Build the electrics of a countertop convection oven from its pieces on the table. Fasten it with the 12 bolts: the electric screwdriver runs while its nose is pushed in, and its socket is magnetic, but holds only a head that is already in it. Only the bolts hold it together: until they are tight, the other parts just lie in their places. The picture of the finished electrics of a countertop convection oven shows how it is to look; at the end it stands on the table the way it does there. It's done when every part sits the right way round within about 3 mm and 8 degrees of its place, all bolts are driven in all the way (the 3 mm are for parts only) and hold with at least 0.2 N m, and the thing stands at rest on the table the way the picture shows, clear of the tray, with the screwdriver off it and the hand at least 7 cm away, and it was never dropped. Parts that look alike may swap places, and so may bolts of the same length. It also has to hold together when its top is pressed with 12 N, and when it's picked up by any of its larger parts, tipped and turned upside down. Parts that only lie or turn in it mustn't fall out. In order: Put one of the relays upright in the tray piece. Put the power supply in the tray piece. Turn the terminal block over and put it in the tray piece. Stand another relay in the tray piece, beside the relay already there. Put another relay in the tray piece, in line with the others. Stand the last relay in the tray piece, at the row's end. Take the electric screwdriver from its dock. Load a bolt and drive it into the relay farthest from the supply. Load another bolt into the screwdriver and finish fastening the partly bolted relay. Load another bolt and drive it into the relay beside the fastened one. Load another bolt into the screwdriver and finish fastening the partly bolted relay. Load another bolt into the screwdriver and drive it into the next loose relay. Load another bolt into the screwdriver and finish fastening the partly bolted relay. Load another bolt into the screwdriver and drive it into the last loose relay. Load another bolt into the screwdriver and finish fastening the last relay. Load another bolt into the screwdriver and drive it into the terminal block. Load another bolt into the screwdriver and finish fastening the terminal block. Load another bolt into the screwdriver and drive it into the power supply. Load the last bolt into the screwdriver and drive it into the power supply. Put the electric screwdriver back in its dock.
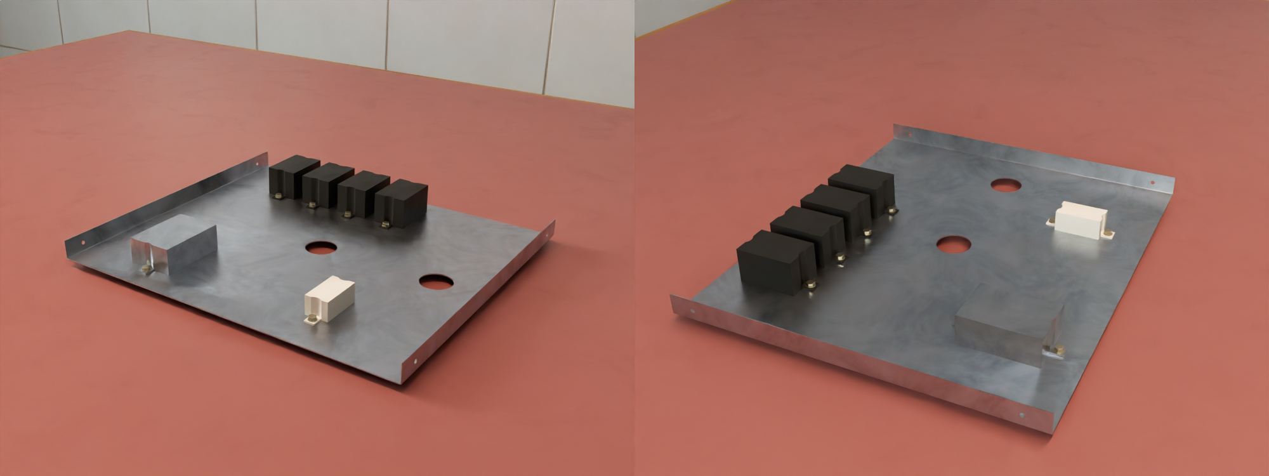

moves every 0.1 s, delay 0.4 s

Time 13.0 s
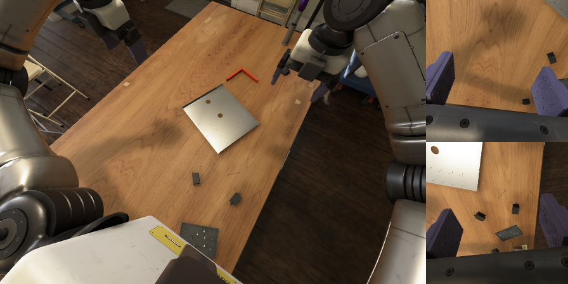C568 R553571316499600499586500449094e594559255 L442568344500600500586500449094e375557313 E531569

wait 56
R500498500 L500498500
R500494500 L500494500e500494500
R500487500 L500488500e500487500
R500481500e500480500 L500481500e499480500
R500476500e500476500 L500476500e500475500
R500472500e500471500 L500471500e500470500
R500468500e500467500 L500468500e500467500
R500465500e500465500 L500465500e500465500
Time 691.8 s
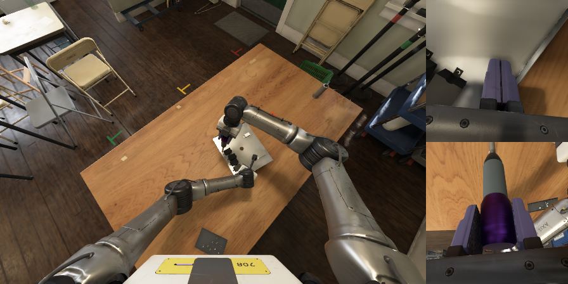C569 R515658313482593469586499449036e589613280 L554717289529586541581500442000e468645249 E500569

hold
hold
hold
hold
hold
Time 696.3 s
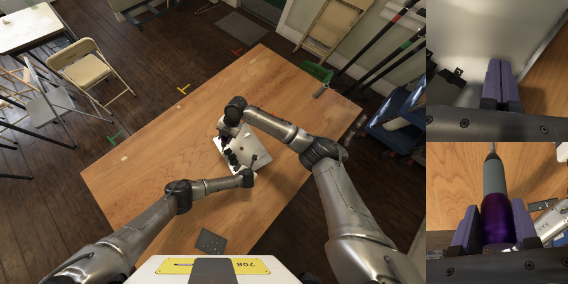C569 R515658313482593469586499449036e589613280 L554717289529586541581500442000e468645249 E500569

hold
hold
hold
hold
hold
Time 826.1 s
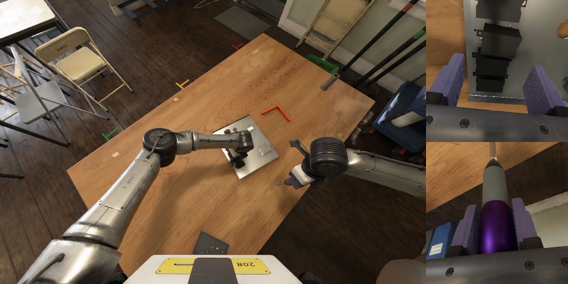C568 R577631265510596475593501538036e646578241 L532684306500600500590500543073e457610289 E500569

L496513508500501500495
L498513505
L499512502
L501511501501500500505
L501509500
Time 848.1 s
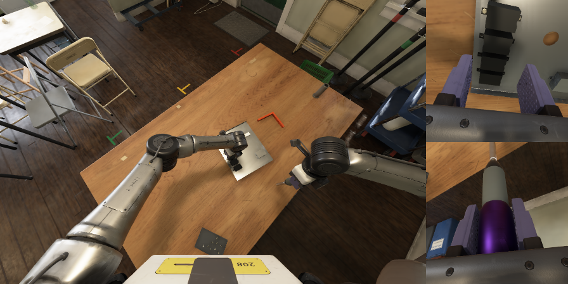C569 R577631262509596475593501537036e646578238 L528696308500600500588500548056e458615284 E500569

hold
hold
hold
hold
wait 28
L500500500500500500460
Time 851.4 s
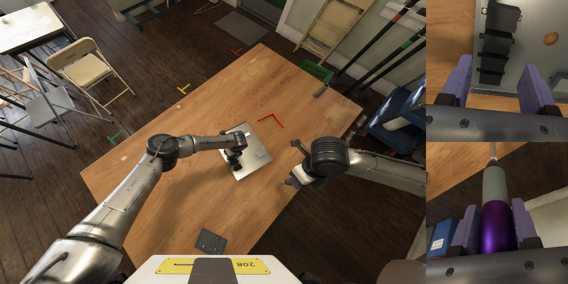C569 R577631262509596475593501537036e646578238 L528696308500600500588500548056e458615284 E500569

R499500501 L499500496500501500460
R497501502 L497501489500502500460
R493503505 L494503479500505500460
R489505508 L491505470500507500467
R484507512500499500500 L487505461500509500500e480503499
R480509514e485515525 L484504455500510500500
R476511517500498500500 L483504452501511500500
R475512518 L483504451501511500500
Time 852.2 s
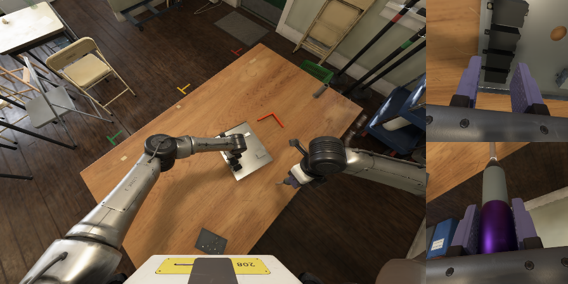C569 R575632263510596475593501537036e644579242 L527696302500600500590500543028e454617284 E500569

R474512519500499501500 L485504450500511500500e486505496
R473513519500499501500 L485506451500511500500
R473513520500498500500 L485506452500512500500
R474513521 L485505452500511500500e494509494
R475512522500498500500 L485503452500511500500
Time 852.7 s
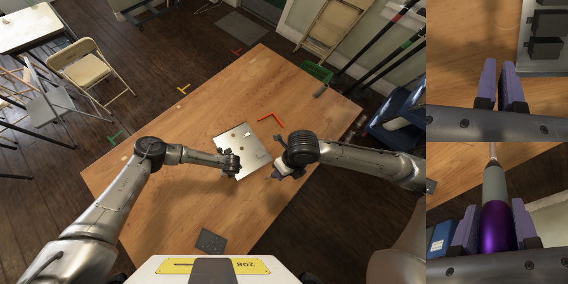C569 R564638271510596475592501540036e635587256 L519699278500600502597499526008e444620282 E500569

R475513522 L484502452500511500500
R474514520 L482503452500511500500e497511491
R474514518501499500500 L482505451501511500500
R476513518501498500500 L482505452501512500500
R476513518 L481505452500512500500e492521480
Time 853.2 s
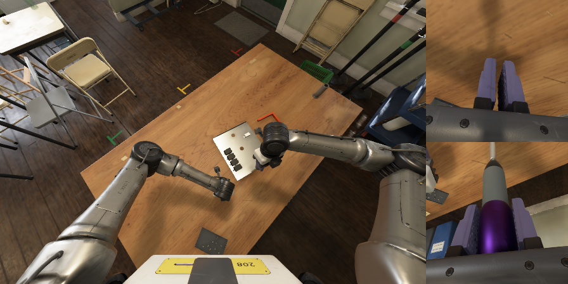C569 R551646282511596475591501542036e621595270 L511701252501600503600499506008e440625279 E500569

R475512519500498501500 L480505453500511501500e486526472
R475511520 L481506451500511501500e481533462
R477512519500498500500 L484506451501511500500e478534455
R478513517 L484506452501511500500e475533450
R479512516 L485506454501510500500e478527452
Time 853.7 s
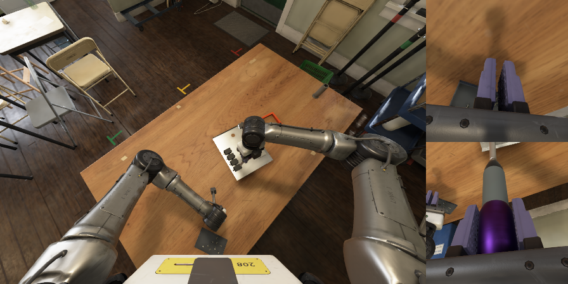C569 R536654293511596475589501545036e607600278 L500704225501600504599499483008e436634270 E500569

R482512514501499500500 L486507456500510500500e482522454
R488510511 L490509465500508500500
R492508507 L493511476500506500500e491510474
R496505505 L497511488e492506480
R498503503 L498508495500501500500e492504485
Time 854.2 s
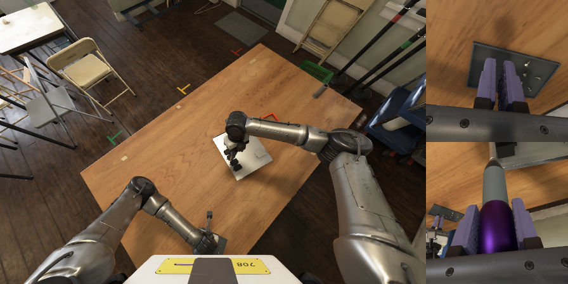C569 R525661301512596475589501546036e595604284 L492707202502600504594500466008e425650246 E500569

L499505499
L500502501
hold
hold
R500499500
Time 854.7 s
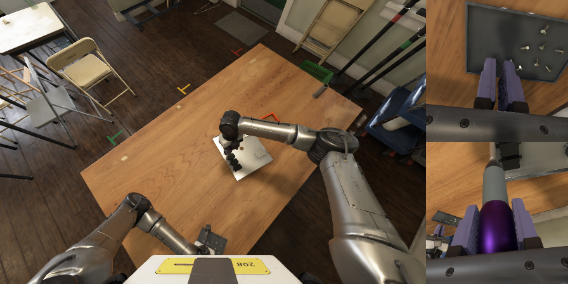C569 R522665304512596476588501547036e591605284 L490712193502600504591500459008e422653236 E500569

hold
hold
hold
hold
hold
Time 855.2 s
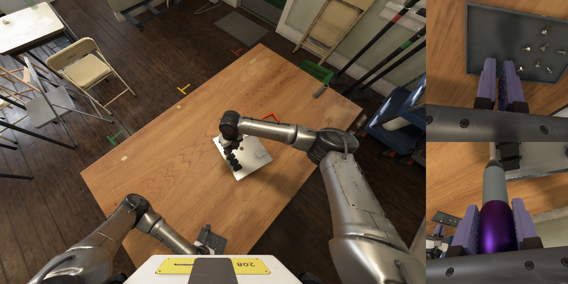C569 R522664303512596476588501547036e591605284 L490712193502600504591500459008e422653236 E500569

hold
hold
hold
hold
hold
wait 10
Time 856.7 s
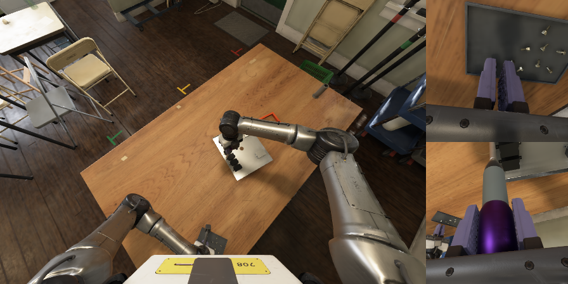C569 R522664303512596476588501547036e591605284 L490712193502600504591500459008e422653236 E500569

hold
hold
hold
hold
hold
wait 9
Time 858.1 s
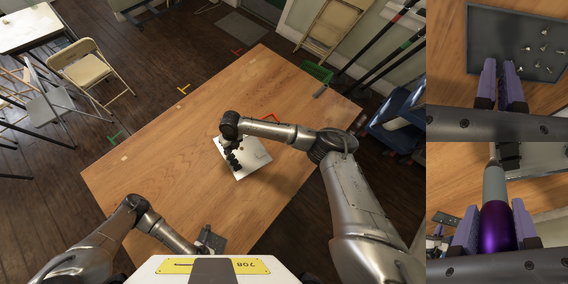C569 R522664303512596476588501547036e591605284 L490712193502600504591500459008e422653236 E500569

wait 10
L500500500501500500500
L500502501504500498500e497502493
R501500501 L501504501507500497500e494503487
R501502500 L500506502511500495500e492504482
R501503500 L500507502514499494500
R501504499 L500507502513499494500e495503485
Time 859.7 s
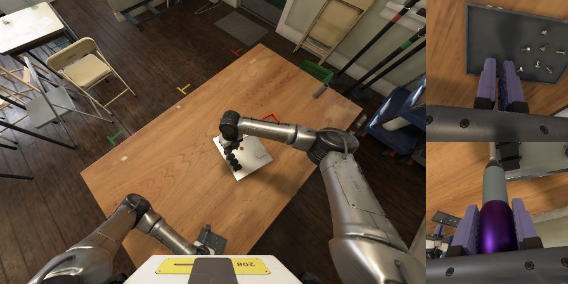C569 R523664304512596476588501547036e591605284 L490712194503600507591500459008e421653235 E500569

R501505499 L501506502510500496500
R502506499 L501503502506500498500e497501491
R501507500
R501506501 L500501500e496500495
R500506501 L500502500
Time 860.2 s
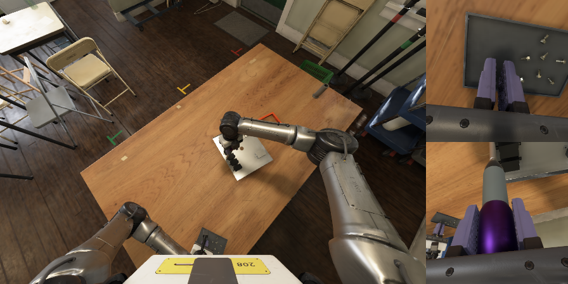C569 R523667303512596476588501547036e592606284 L490716195512595527592500460008e419655228 E500569

R501504501 L500503500e496500495
R501504501 L500504501
R501502502 L499506501
R501502501 L500506501
L501504501
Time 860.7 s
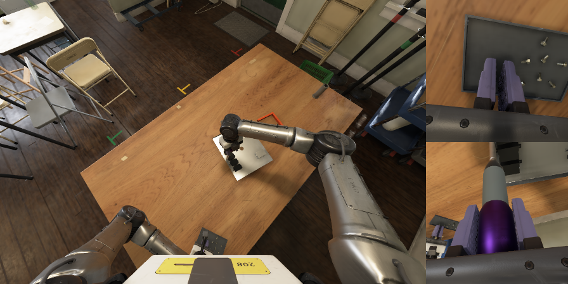C569 R524670303512596476588501547036e591608283 L490716195512595528592500460008e418655225 E500569

R501500500 L501503500
L500502500
R500499501 L500501501
L500501501500500500492
hold
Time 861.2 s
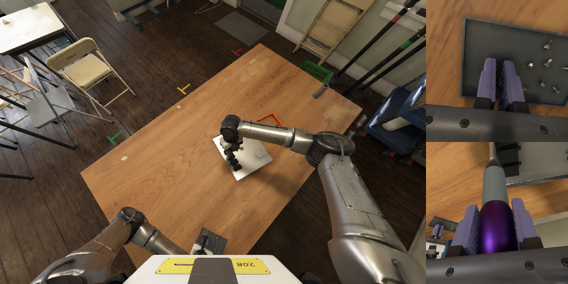C569 R524672304512596476588501547036e591608283 L490719195512595529592500460008e418655224 E500569

hold
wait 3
L500501501500500500500
hold
hold
hold
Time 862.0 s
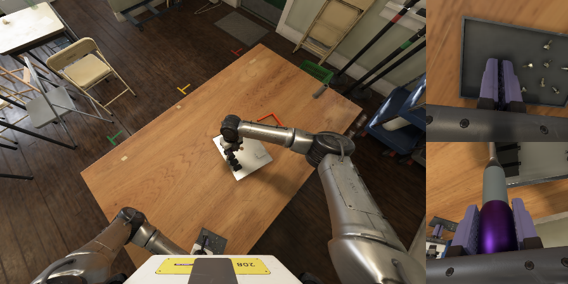C569 R524672304512596476588501547036e591608283 L490719195512595528592500460002e418655224 E500569

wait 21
R500500500
R500501500
R499501500
R499501500
hold
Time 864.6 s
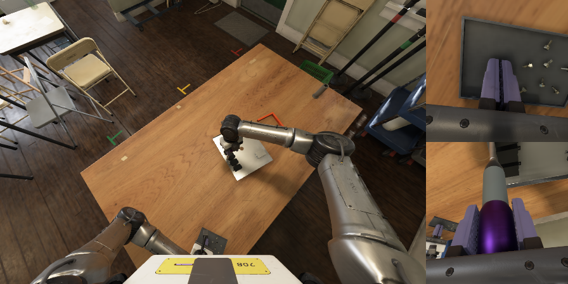C569 R524672304512596476588501547036e591608283 L490719195512595528592500460002e418655224 E500569

R501500500
hold
R500500500
hold
R499501500
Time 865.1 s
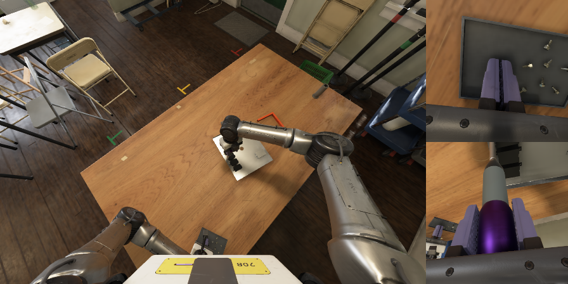C569 R524673303512596476588501547036e591609283 L490719195512595528592500460002e418655224 E500569

R500501501
hold
hold
hold
hold
hold
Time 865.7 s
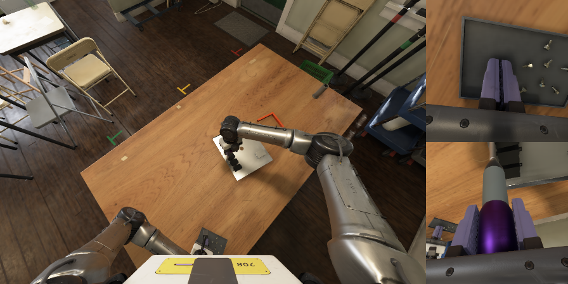C569 R524673303512596476588501547036e591609282 L490719195512595528592500460002e418655224 E500569

hold
hold
hold
hold
hold
hold
hold
hold
hold
hold
hold
hold
hold
hold
hold
hold
hold
hold
hold
hold
hold
hold
hold
hold
hold
hold
R500500501
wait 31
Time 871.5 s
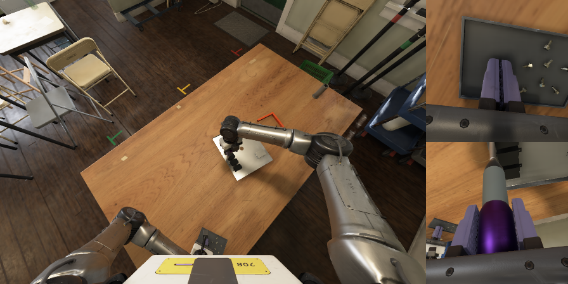C569 R524674304512596476588501547036e591609282 L490719195512595528592500460002e418655224 E500569

hold
R500501500
R500503500
R500503500
R501504500
hold
R501503499500500500500
R500503499
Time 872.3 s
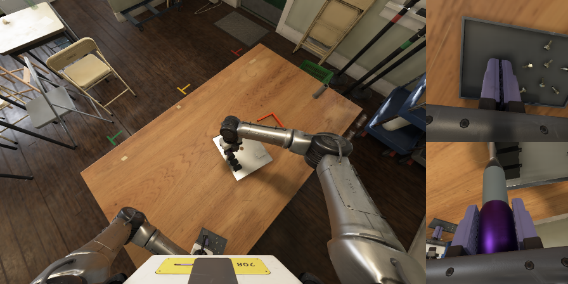C569 R524674304512596476588501547036e591609282 L490719195512595528592500460002e418655224 E500569

R500504499
hold
hold
R501504499
hold
